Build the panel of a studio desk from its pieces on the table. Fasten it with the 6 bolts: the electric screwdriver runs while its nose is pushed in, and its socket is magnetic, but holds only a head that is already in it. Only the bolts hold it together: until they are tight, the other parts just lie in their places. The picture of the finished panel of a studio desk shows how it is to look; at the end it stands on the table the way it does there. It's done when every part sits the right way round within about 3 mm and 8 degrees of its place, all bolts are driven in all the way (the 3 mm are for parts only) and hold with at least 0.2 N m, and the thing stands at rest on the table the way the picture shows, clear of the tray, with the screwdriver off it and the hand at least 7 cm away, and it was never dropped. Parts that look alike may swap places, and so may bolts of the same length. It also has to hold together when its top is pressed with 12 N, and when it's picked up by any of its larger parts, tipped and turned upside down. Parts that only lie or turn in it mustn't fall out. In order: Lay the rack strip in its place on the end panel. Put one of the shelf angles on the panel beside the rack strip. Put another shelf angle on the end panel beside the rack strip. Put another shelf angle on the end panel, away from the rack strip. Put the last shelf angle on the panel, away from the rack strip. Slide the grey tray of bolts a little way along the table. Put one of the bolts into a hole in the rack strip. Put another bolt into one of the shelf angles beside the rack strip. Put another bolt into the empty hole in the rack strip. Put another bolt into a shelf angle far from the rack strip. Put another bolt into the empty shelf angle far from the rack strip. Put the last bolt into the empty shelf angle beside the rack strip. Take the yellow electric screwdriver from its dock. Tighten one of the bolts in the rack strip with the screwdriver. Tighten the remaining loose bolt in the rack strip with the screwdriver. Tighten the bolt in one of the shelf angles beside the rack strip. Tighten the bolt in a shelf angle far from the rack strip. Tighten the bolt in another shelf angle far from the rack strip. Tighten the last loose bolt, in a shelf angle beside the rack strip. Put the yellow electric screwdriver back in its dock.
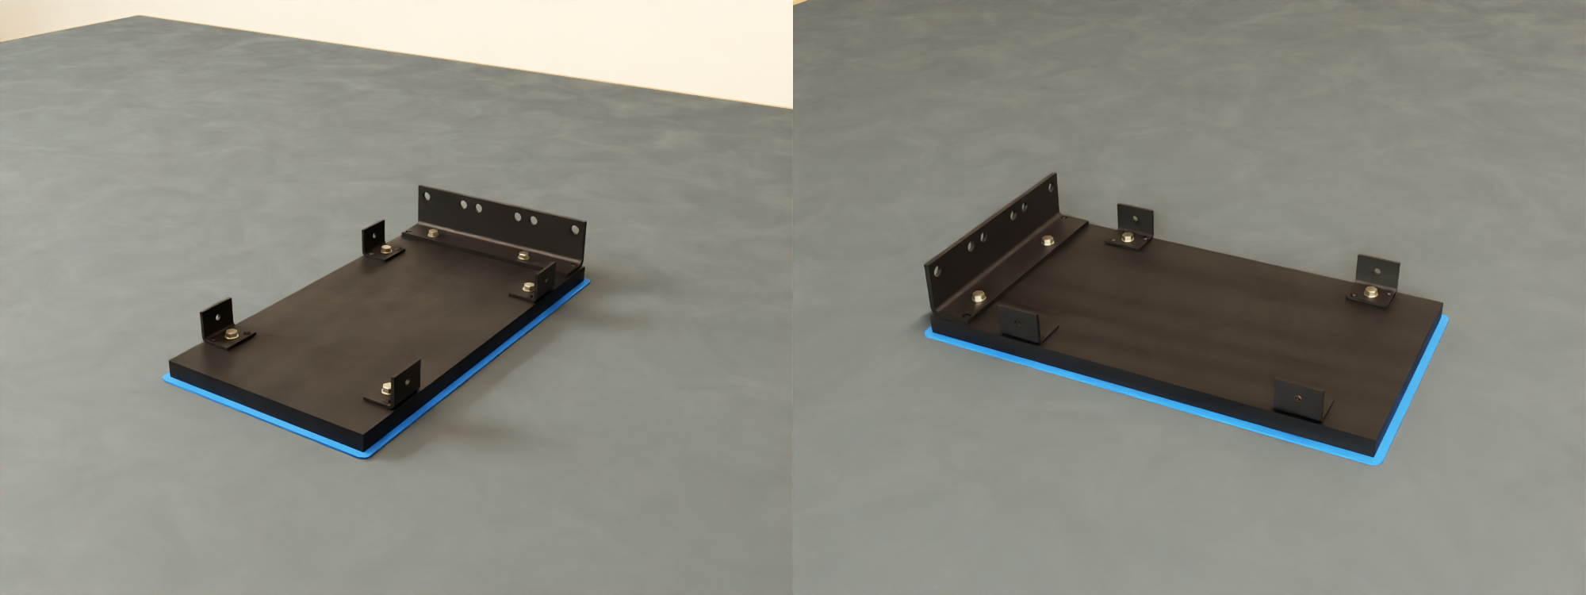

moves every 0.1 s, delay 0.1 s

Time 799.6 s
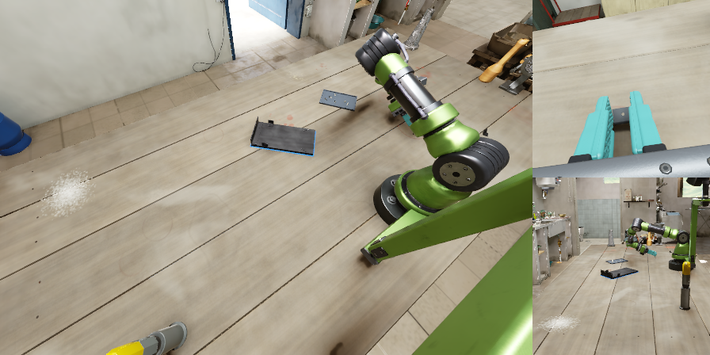C559 R631627380553540425418500442021e558562374

R495503507
R496503506e499506501
R497503505
R497503504
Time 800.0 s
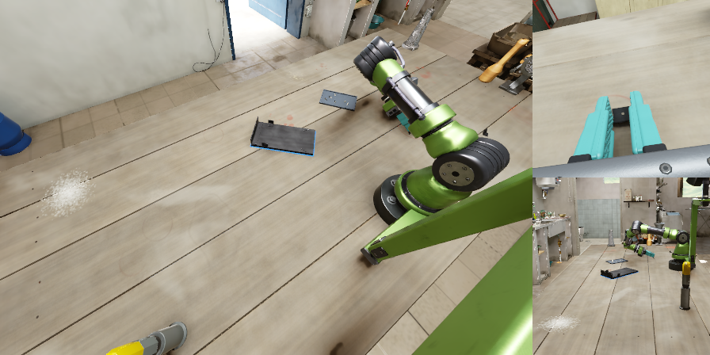C559 R629628383552537423417500444021e559565375

R498502503
R499502502
hold
R500501500
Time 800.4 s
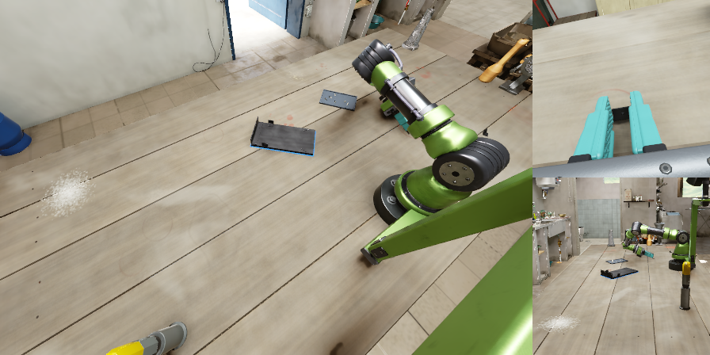C559 R628629384552538423417500444021e559566375

R500501500
hold
hold
hold
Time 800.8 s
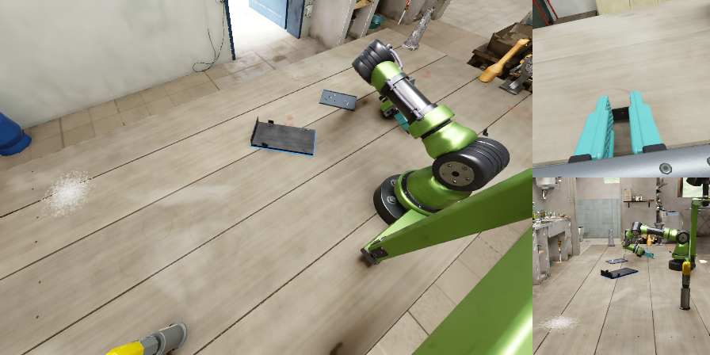C559 R628629385552538423417500444021e559567375

hold
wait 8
R500501500
R499502501
R499503501
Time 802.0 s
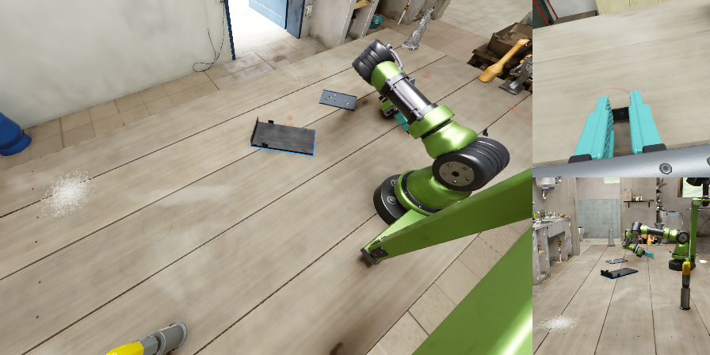C559 R628629385552538424417500444021e559567375

R499503501
R499503501
R499503501
R499503500
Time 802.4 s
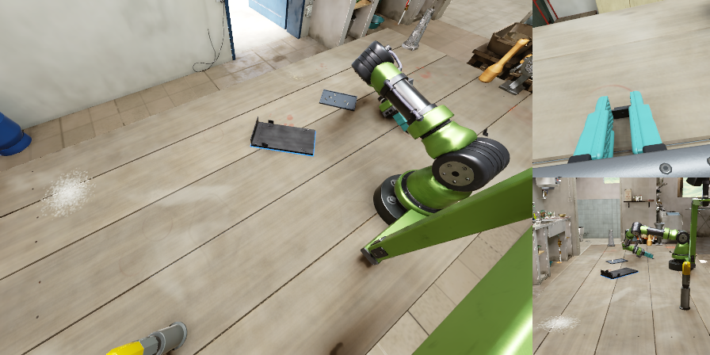C559 R628630385552537423417500444021e559568376

R500503500
hold
hold
R500501501
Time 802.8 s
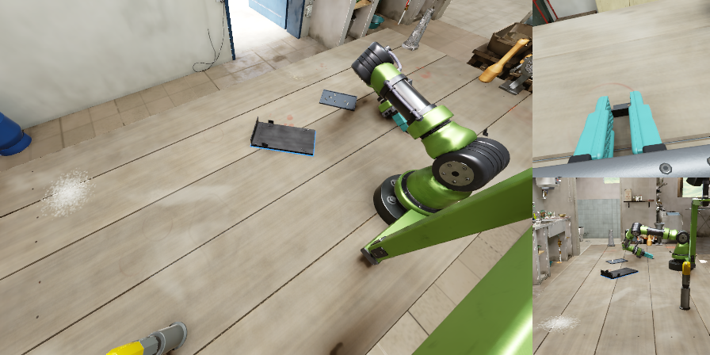C559 R627631385552537423417500444021e559568376

hold
hold
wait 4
R500501500500500500515
R500501500501500500512
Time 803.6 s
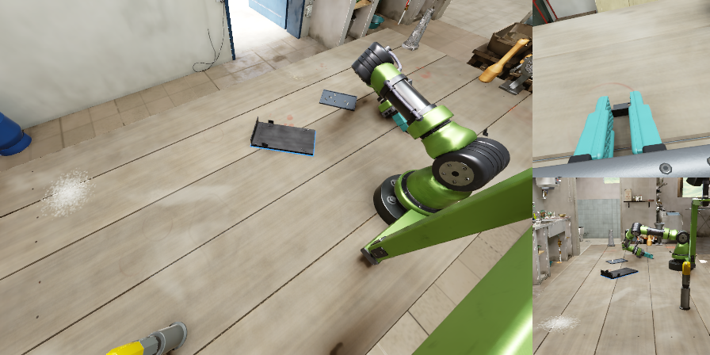C559 R627631385552537423417500444021e559568376

hold
hold
hold
hold
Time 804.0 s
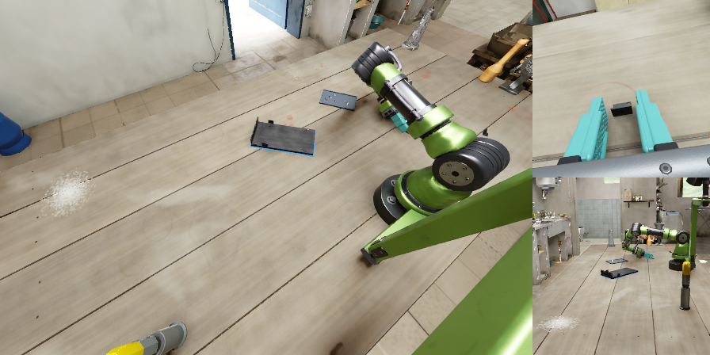C559 R627631385552538423417500444033e559568376

hold
R500497501501500501500
R499493501504500503500
R499493501509500506500
R499495501515500510500
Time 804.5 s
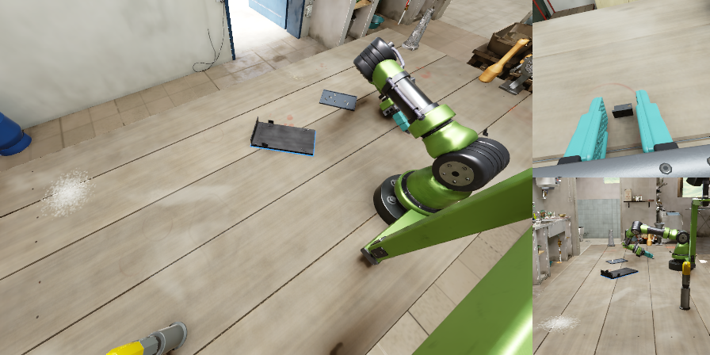C559 R627630385551543425417500444033e559565375

R499496502519500513500
R498497503522500514500e504458484
R498499503523500514500
R498499503523500515500
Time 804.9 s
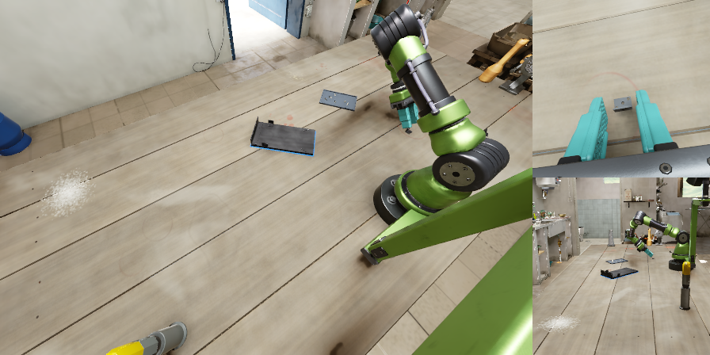C559 R627628386539572442417500444033e560549370

R498499502523500515500
R498499502523500515500
R498499503522500514500
R499499503520500513500e526470479
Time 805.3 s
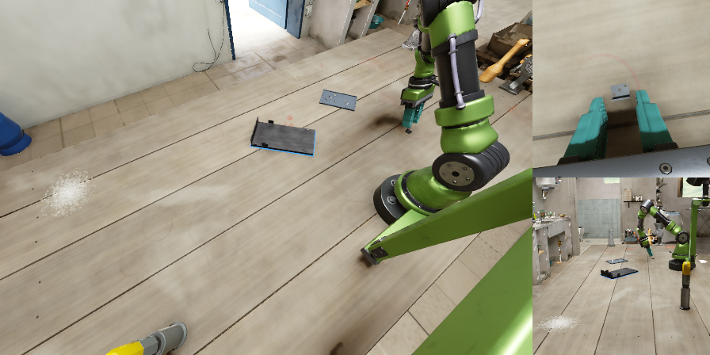C559 R626628388519594472417500444033e568530361

R499499502516499511500
R499500501513499509500
R500501501509500506500
R500503501505500503500
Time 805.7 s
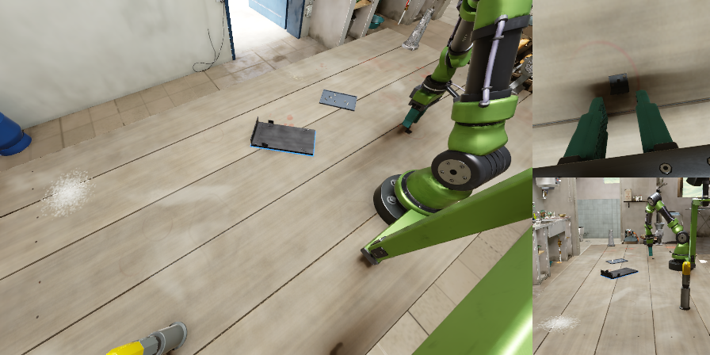C559 R625628388504600494418500443033e579519353

hold
hold
hold
hold
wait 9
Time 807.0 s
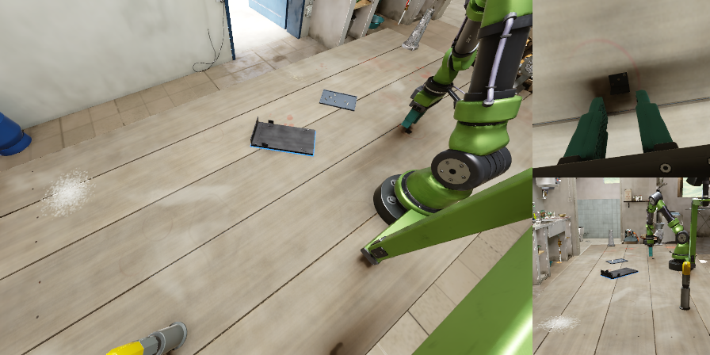C559 R625629389503600497418500443033e581518352

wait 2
R500500500500500500497
R500503500500500500507
R500506499
R500508498
R500509499
R500509500
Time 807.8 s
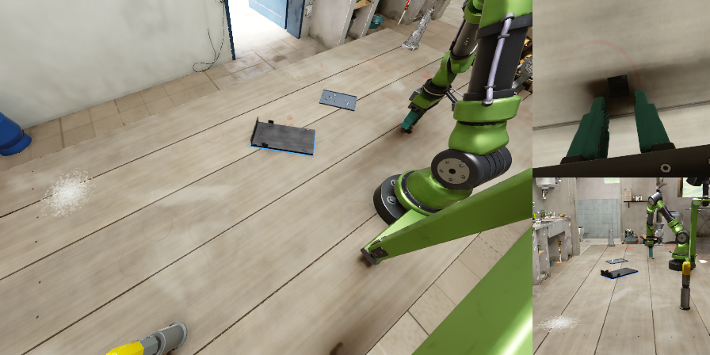C559 R625631388503600497418500443030e582519353

R500507499
R500505499
R500503500
R500501500499500500500
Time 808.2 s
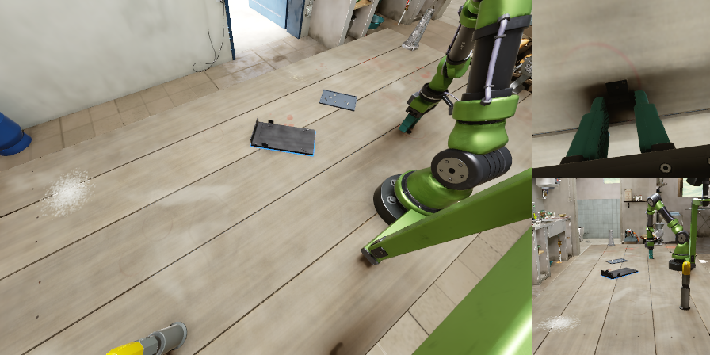C559 R625634388503600497418500443030e582520355

hold
R500500500
R500500500500500500492
hold
hold
